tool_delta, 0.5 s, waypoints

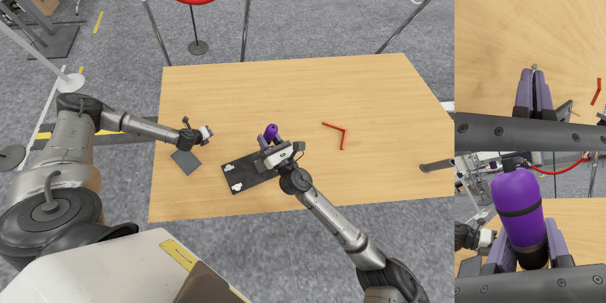R 135 469 241, -43 -2 90, 90 0 43, 36. L -90 683 370, 46 69 56, 75 -64 17, 2. Base. Head 34 68. Camera 1517, 0 93 37, 100 0 0

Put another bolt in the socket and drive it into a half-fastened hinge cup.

R500501500500500500464 L450596518434500562499 B500500500 E499500
